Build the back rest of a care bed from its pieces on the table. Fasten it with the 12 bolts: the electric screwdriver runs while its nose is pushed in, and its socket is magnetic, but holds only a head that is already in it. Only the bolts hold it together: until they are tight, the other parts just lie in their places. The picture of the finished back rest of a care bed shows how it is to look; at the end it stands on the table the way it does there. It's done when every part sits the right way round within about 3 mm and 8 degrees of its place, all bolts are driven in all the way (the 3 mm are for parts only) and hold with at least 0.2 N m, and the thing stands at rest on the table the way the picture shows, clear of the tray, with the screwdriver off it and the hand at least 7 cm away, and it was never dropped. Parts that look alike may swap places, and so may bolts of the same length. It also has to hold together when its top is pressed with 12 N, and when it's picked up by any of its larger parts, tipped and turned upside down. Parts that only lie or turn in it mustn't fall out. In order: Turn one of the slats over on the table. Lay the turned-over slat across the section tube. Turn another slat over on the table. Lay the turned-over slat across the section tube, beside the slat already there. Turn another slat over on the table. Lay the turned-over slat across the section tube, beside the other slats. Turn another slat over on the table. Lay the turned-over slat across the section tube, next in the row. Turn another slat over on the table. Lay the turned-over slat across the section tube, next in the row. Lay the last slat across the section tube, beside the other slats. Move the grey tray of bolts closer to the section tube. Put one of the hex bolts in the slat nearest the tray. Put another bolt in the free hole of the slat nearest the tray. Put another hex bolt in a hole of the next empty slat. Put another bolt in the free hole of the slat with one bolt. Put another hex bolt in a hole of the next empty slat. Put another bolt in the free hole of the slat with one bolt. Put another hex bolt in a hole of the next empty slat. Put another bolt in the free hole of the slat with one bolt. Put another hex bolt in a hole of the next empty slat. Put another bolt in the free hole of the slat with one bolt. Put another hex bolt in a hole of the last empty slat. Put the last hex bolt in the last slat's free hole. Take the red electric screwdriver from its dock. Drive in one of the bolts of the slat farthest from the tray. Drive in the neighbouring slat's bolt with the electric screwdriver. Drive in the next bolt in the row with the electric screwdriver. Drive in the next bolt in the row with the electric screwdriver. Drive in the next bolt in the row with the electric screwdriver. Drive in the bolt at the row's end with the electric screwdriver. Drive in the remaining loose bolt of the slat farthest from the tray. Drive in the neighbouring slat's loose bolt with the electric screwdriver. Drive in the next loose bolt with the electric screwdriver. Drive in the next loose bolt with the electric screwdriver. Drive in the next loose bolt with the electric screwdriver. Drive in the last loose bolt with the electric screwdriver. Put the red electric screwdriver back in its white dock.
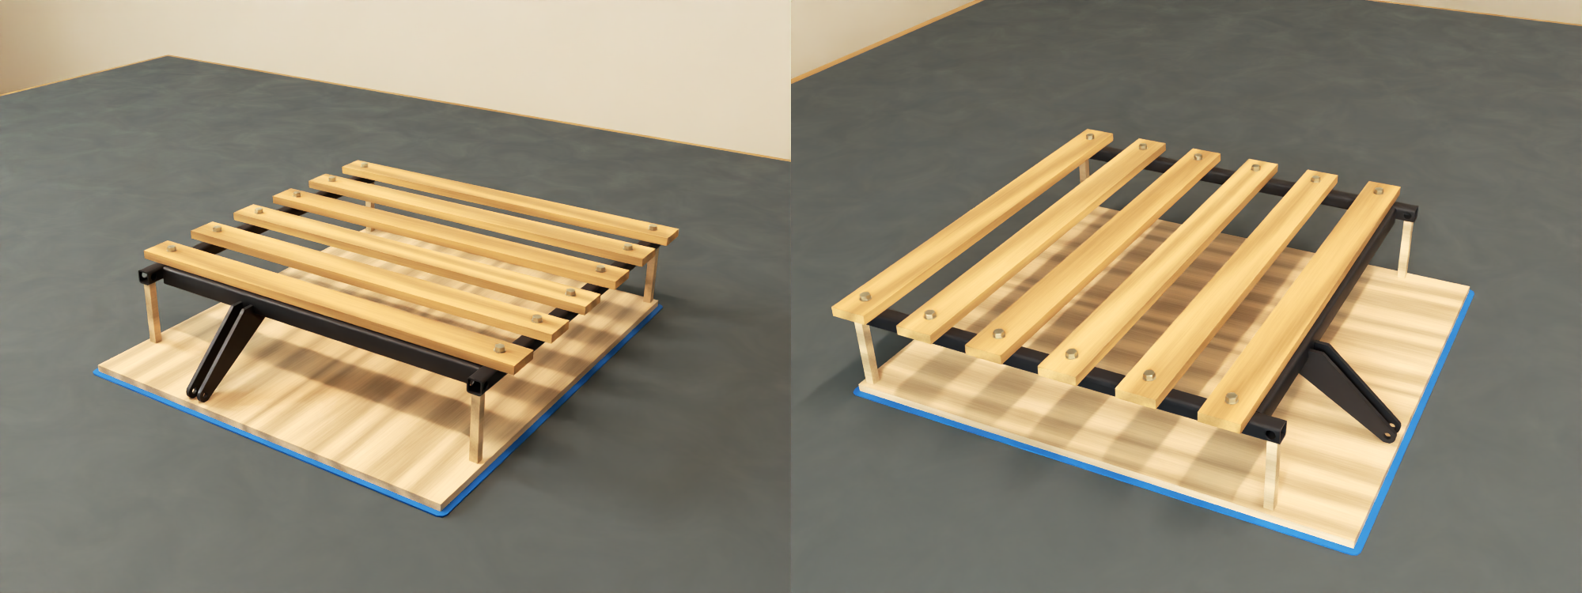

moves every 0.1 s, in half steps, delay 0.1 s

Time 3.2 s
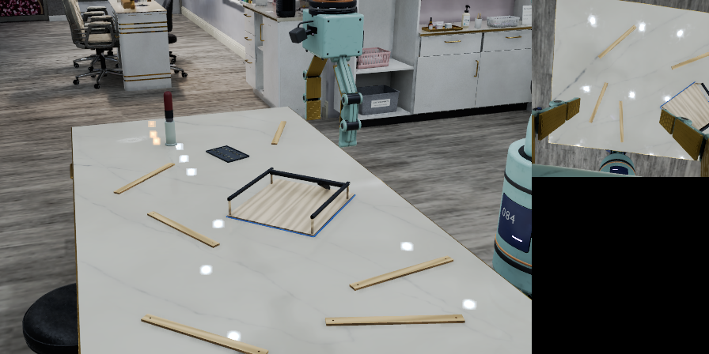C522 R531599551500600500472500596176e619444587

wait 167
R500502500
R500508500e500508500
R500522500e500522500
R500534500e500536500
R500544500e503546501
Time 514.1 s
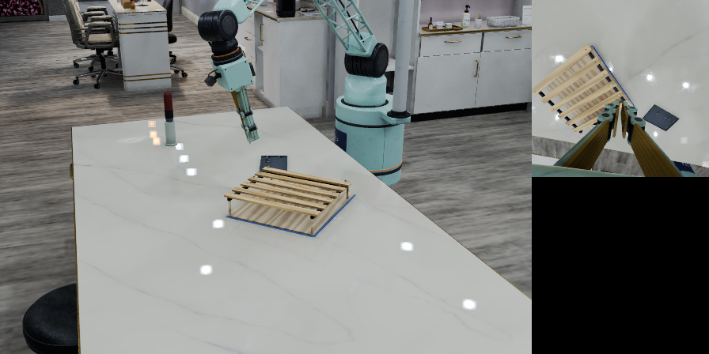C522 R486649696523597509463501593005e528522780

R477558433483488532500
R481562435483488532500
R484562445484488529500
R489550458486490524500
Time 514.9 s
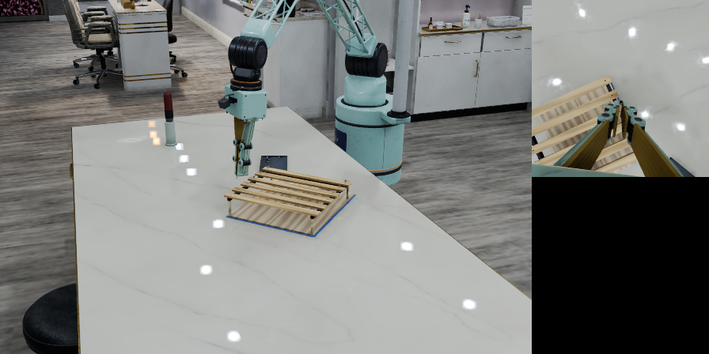C522 R479668677492600495451500587005e537526771

hold
hold
hold
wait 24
R504502503
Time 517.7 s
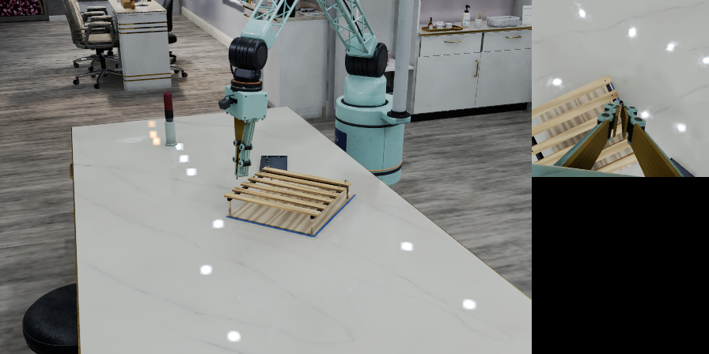C522 R479668677492600495451500587005e537526771

R507504505
R515506507
R521506509
R524508510
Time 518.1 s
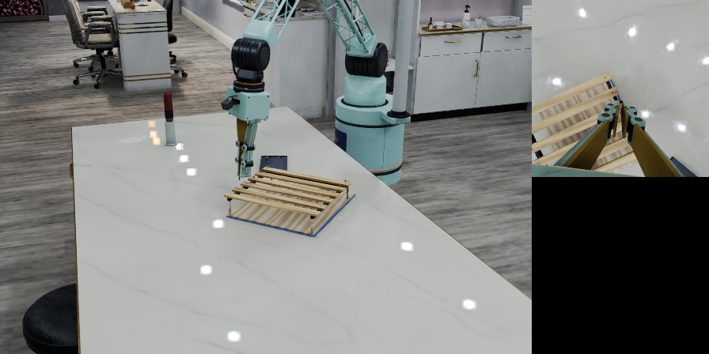C522 R482669678492600495451500587005e538525771

R522510511
R516512509
R509510504
R505506502
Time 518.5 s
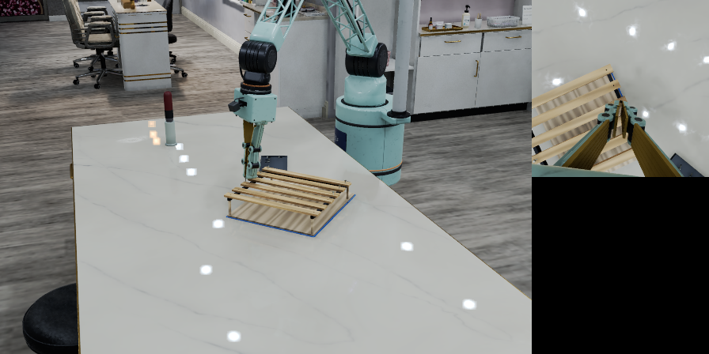C522 R486671680492600495451500587005e540523772

R503504501
hold
R500502500
hold
hold
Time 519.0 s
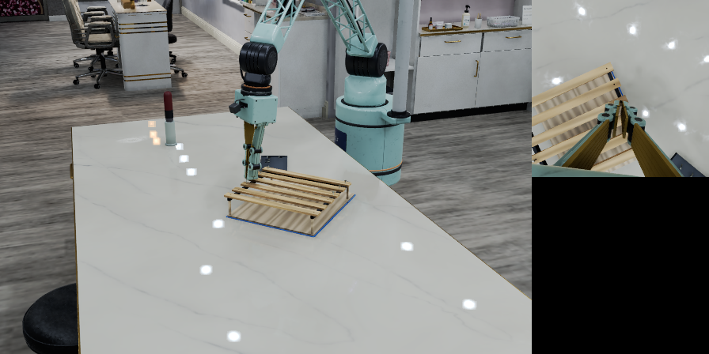C522 R486672680492600495451500587005e540523771

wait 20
R501502502
R502506504
R501508502
R498506501
R498504501
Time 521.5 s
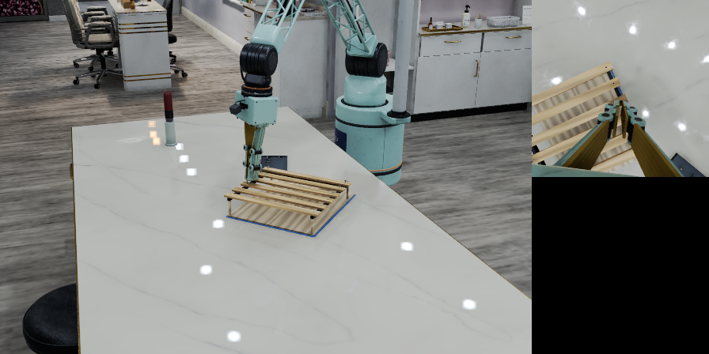C522 R487673681492600495451500587005e540523771

hold
hold
hold
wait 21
R498504501
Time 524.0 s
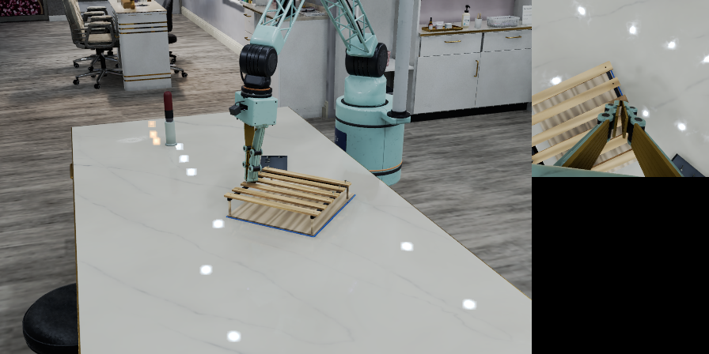C522 R486674681492600495451500587005e540523771

hold
R500504500
hold
R499502498
R499504498
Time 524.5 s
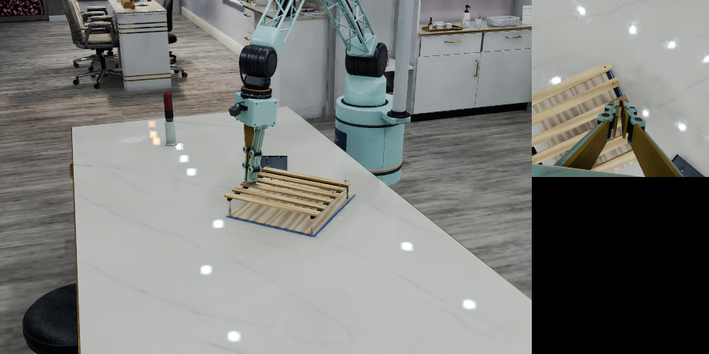C522 R486674681492600495451500587005e540524771

R500504500
hold
hold
hold
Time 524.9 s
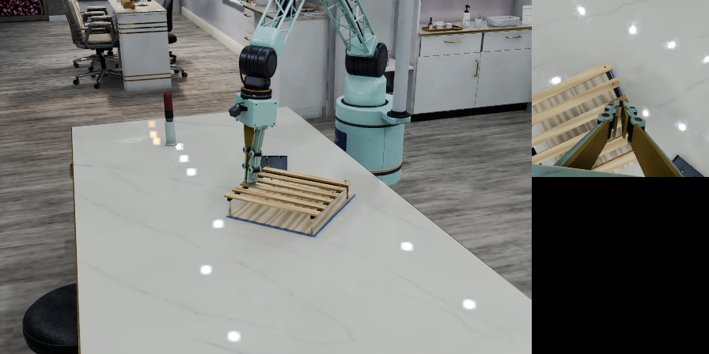C522 R486675681492600495451500587005e540524771

hold
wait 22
R500500500500500500514
R500500500500500500505
hold
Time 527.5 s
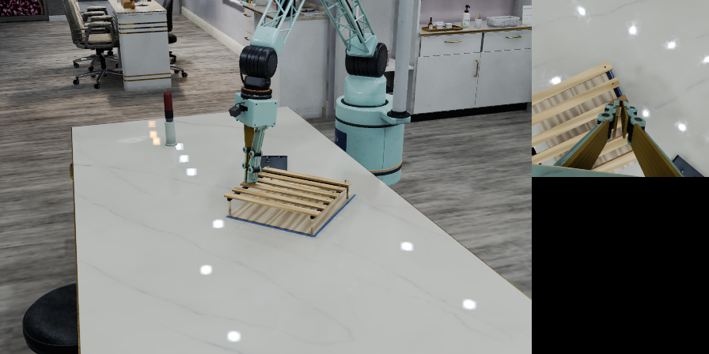C522 R486675681492600495451500587005e540524771

hold
R500500500
hold
R500496500
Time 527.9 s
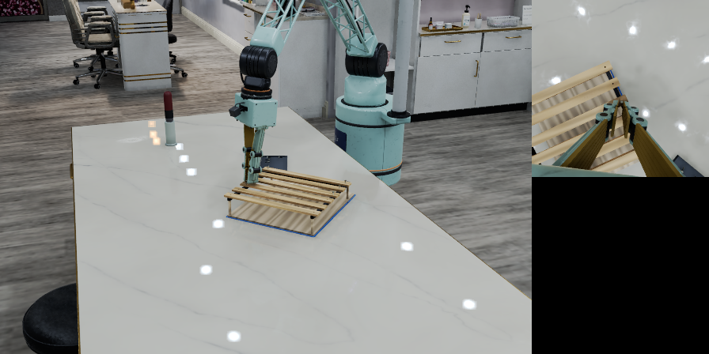C522 R486675681492600495451500587011e540524771

R500488500
R502476504503500496500
R501458513506504490500
R500446525511506483503
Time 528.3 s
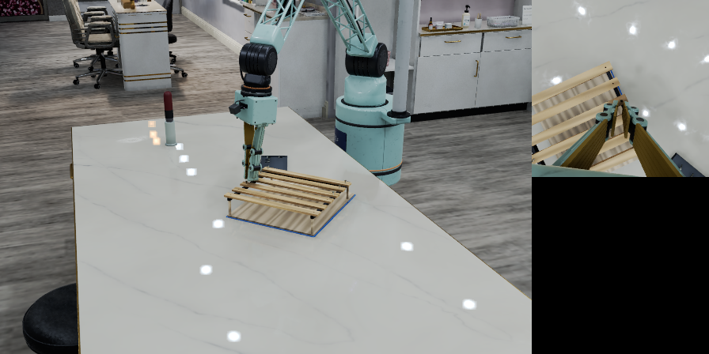C522 R486672681493600496451500587011e540523772

R502438540514508476500
R504440553516510471500
R506446565517510468500
R507458576518510467500
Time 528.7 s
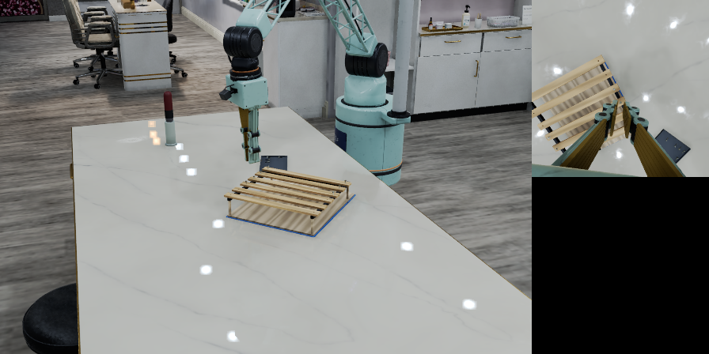C522 R487659689508600504456500590014e535521776

R508472585518512467500
R506484590517512468500
R507498592516510466500
R506510590517510465500
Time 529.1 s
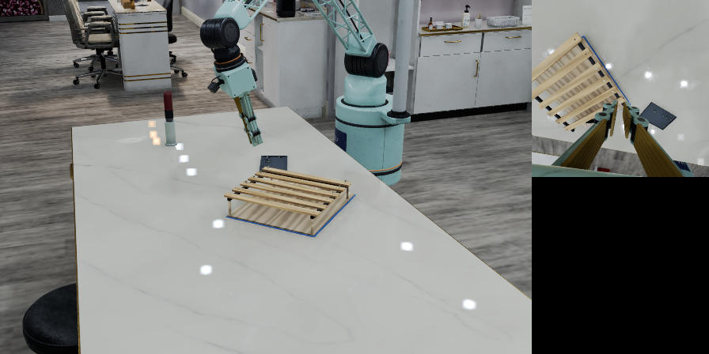C522 R489652707530595512464499593014e527521782

R503518589517510465500
R505522588516510466500
R505528588514510467500
R506534586513510465500
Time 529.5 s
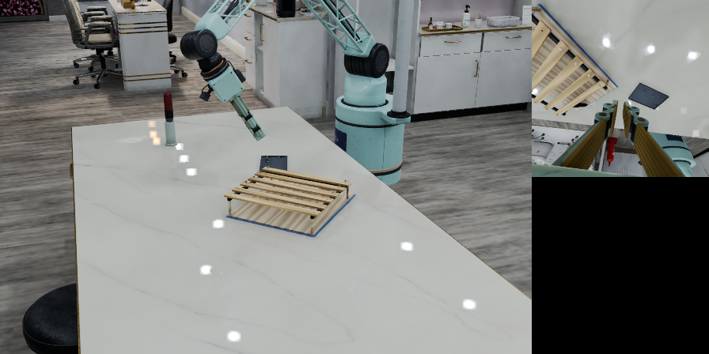C522 R490655727552584518471498596014e515525787

R505538584513512465500
R504542582513512465500
R503544580511510466500
R504548578511510466500
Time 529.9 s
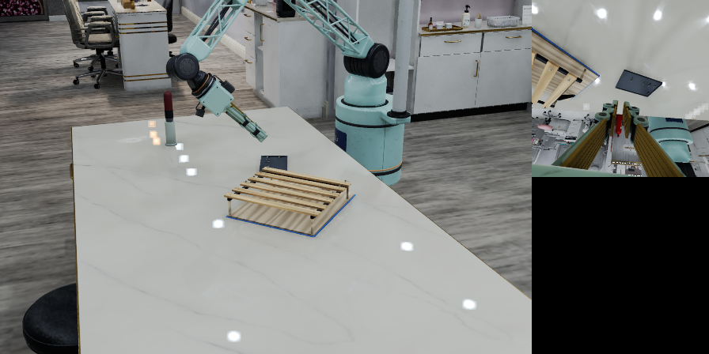C522 R492663745572568518479497598014e501534792

R506550577510510467500
R505552572508510468500
R505554572508510468500
R504554566507510471500
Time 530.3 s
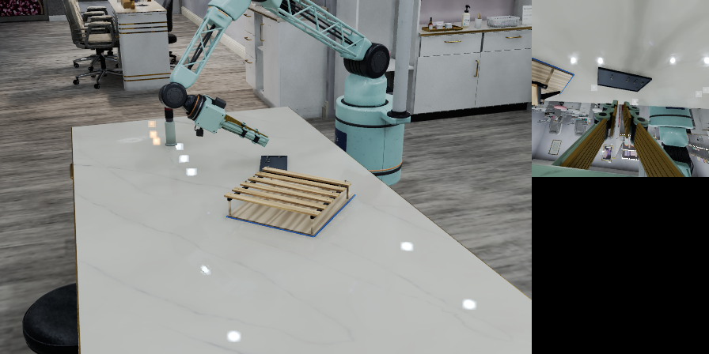C522 R493674762587547514486495599014e485548797

R504552557506510474500
R502546542505508479500
R502534524502504487500
R504520511502500495500
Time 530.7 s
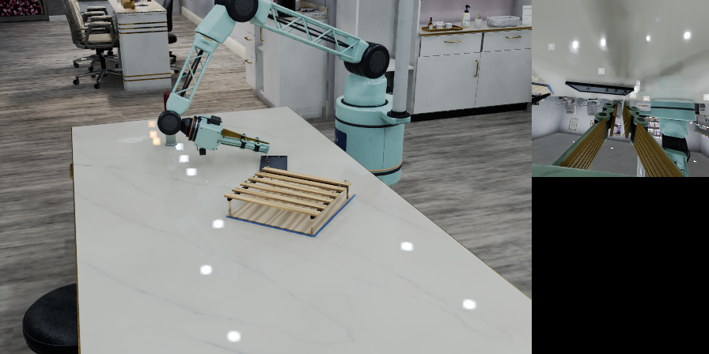C522 R494686774596528508494493600014e471565803

hold
R500502500
hold
hold
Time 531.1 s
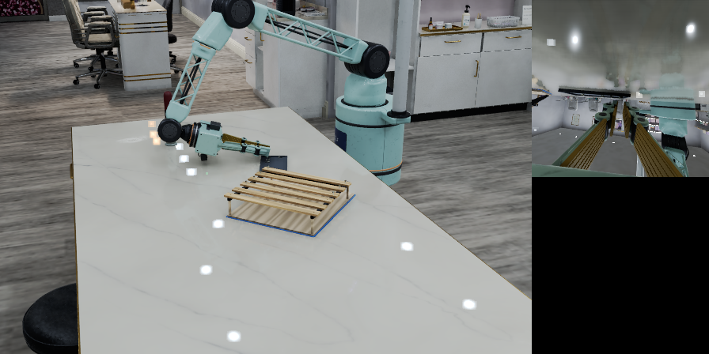C522 R494688776596526508494493600014e469568803

hold
hold
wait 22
R500502500500500500497
R500504500500498500500
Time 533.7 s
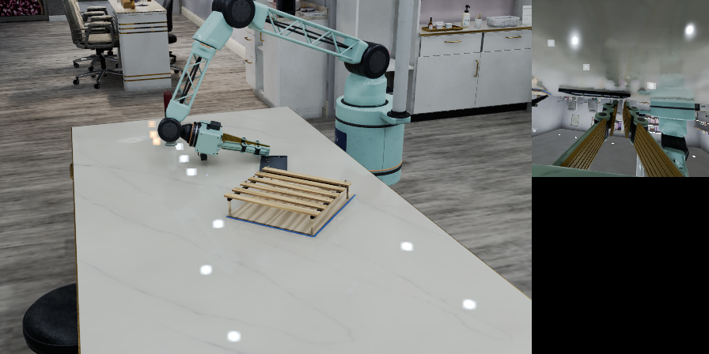C522 R494688776596526508494493600014e470568803

R500508500500496500500
R502510499
R502508499
R500506500
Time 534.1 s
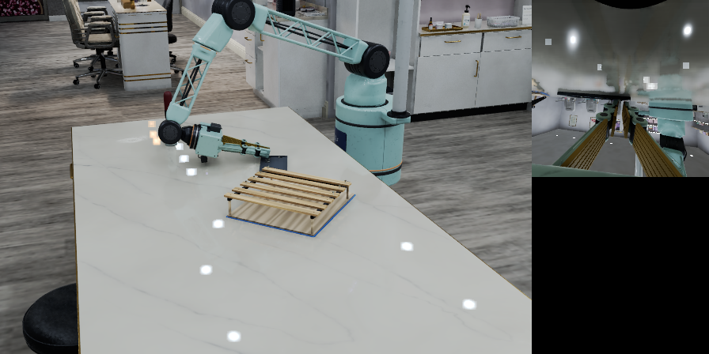C522 R494690775596526510492493599011e470570802

R500506500
R500506500
R500504500
R500504500
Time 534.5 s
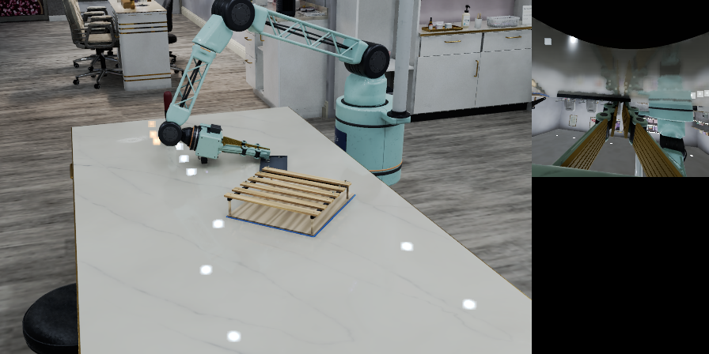C522 R494691775596526510492493599011e469571801

hold
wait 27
R500504500500500500489
hold
hold
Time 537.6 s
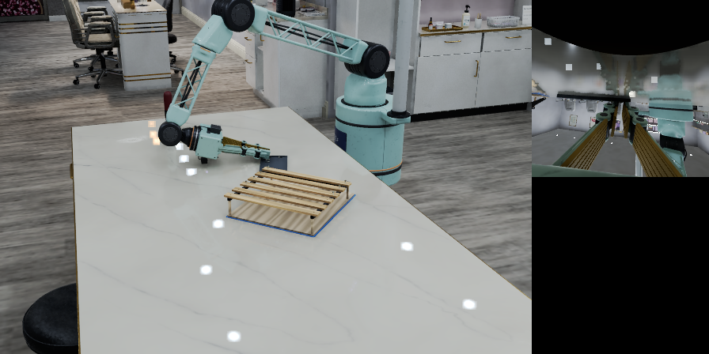C522 R494691775596526510492493599011e469571801

hold
hold
hold
R501502502
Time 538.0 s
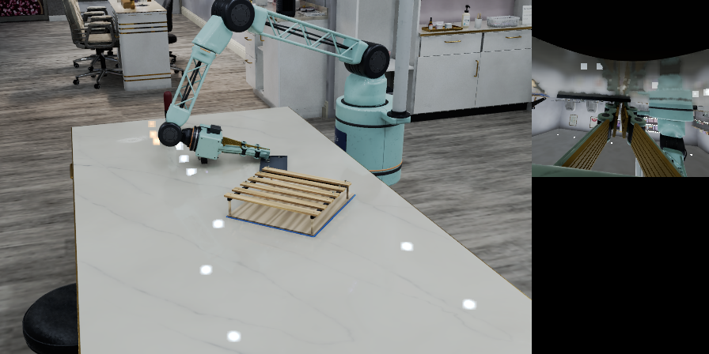C522 R494691775596525510492493599005e469571801

R502496499499500503500
R504486495
R510468481499500510500
R517456461498498517500
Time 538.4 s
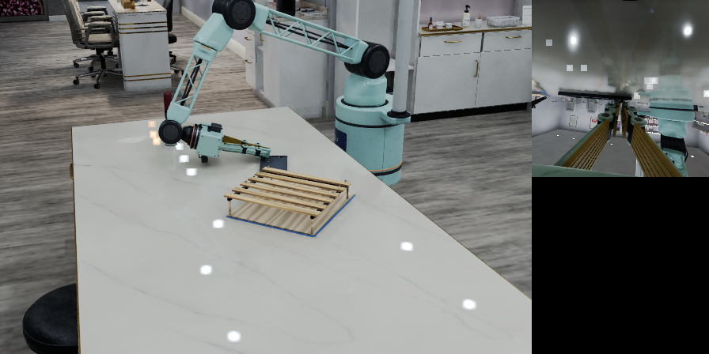C522 R495689774596527509492493599005e470569801

R525454438497498524500
R527458421497500527500
R527458412495500528500
R523460410494502531500
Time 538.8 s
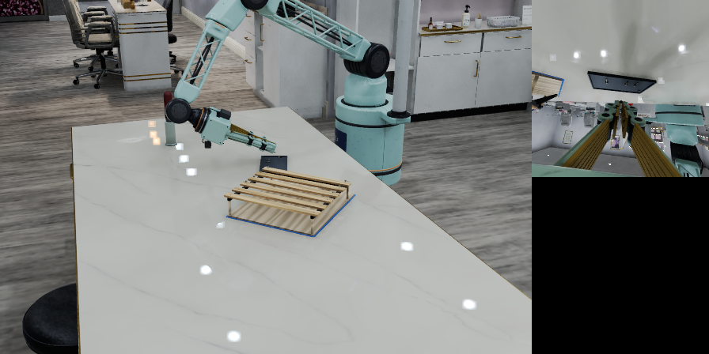C522 R501679760589544510492493599005e483552796

R523464410494502531500
R526466410493502529500
R531470408495504528500
R537474405494504531500
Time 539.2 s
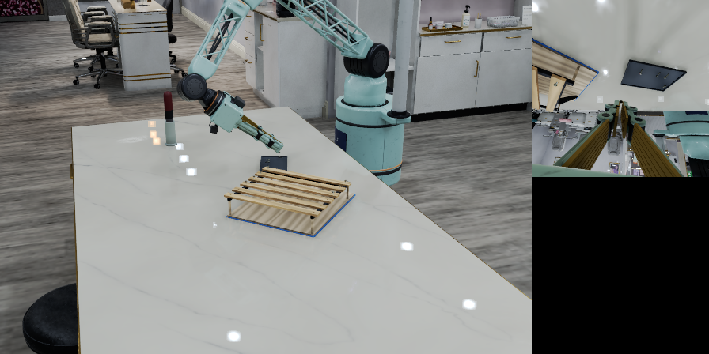C522 R506671740577563509492495600005e500537790

R536476403494502531500
R534476404493502529500
R530480404493504529500
R530482406494504531500
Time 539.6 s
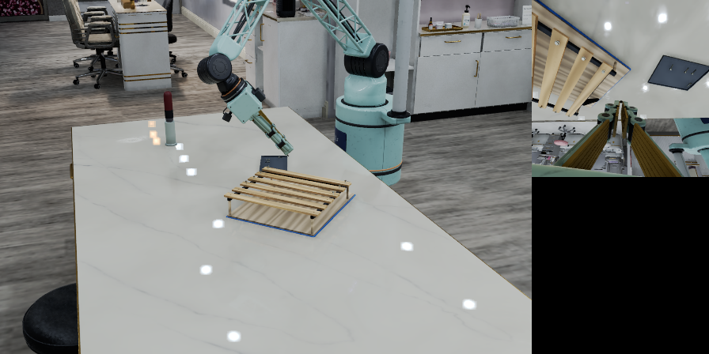C522 R514666718562578508494495600005e518526784

R528482405494502531500
R530484404494502531500
R532488405494502531500
R535492406492502532500
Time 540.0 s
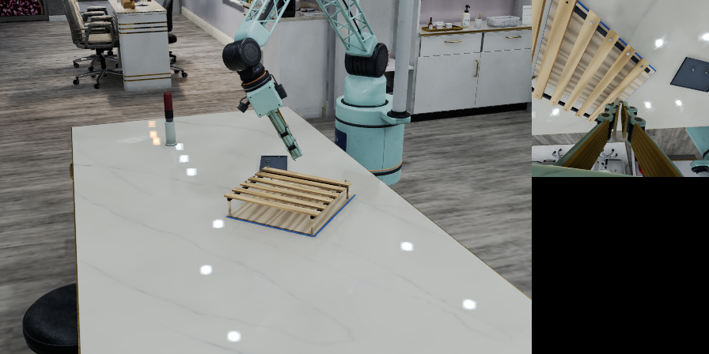C522 R520662697543590506495496600005e534521777

R534494404492502532500
R534492404494502531500
R533494407494502531500
R531500410492502532500
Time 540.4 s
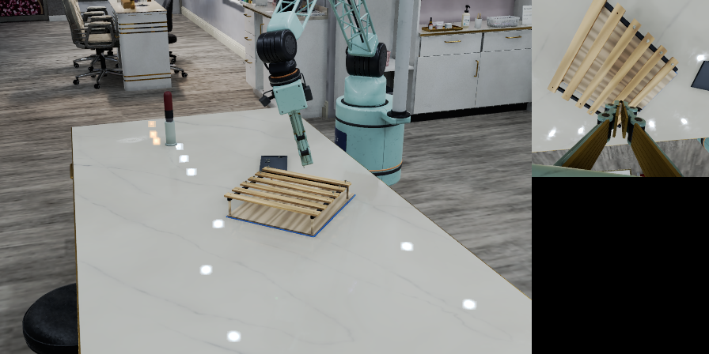C522 R528660676522597503497498600005e549520770

R525508413492502532500
R522516415494502531500
R520526420495502528500
R517534431496502525500
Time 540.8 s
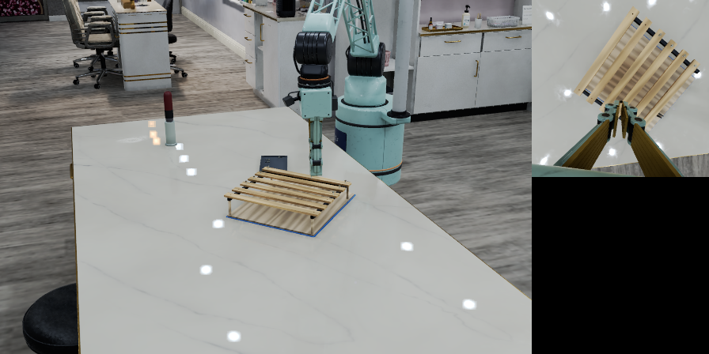C522 R534662657501600501498499600005e562525760

R513532454493500517500
R507526476494500510500
R501512493
R497506499498500501500
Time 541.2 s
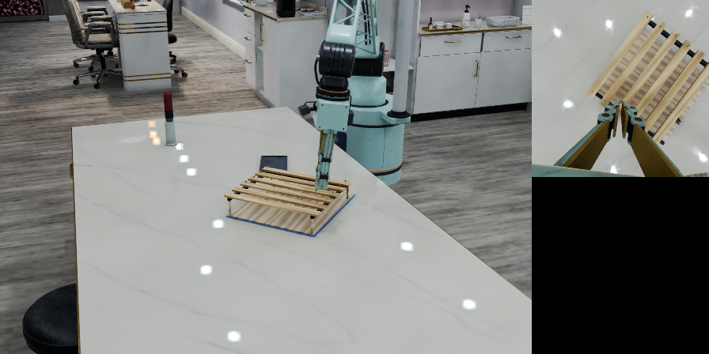C522 R537667648490600499499501600005e569532753

hold
hold
hold
R500502500
hold
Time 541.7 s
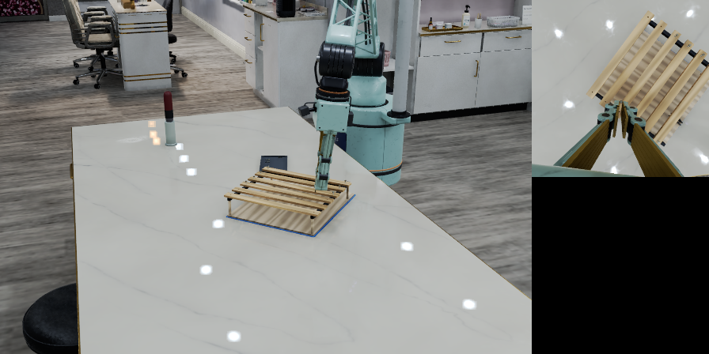C522 R536667648490600498499502600005e569531753

hold
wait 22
R504502500
R511504499
R518506499
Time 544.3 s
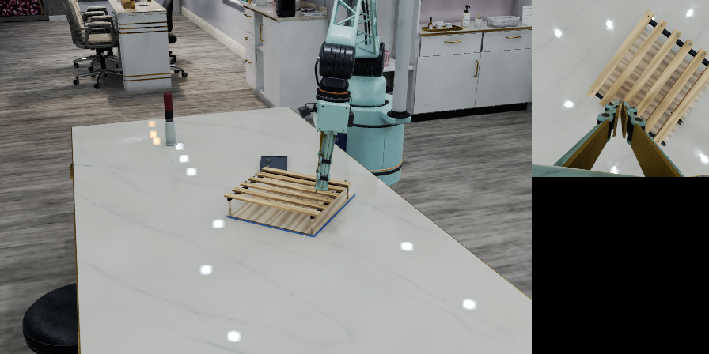C522 R537668648490600498499502600005e569532753

R524510498
R528512501
R528514501
R522510502
